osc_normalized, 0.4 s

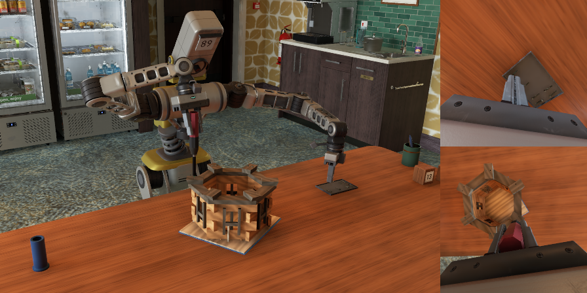R 392 -158 346, 29 4 -95, 14 -99 0, 30. L 434 436 58, 1 -8 -100, -54 84 -7, 2. Base. Camera 1688 -857 827, -80 49 -34, 52 85 1

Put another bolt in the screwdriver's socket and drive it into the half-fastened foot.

[0.000, 0.000, -0.003, 0.000, 0.000, 0.000, 1.00, 0.006, -0.127, 0.088, -0.105, 0.073, 0.688, 1.00, 0.000, 0.000, 0.000]
